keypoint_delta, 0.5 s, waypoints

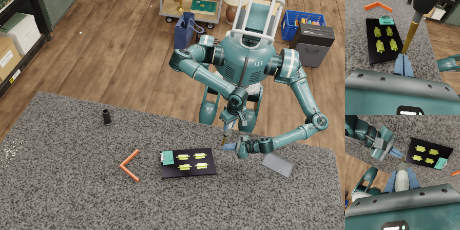R 295 1070 780, -1 100 0, -85 0 -53, 27. L 309 1248 777, -80 53 28, 33 0 95, 2. Base. Camera 1359, 3 79 62, 100 -3 0

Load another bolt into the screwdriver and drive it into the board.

R503502500479500486525500513 L500499500502500504499500495
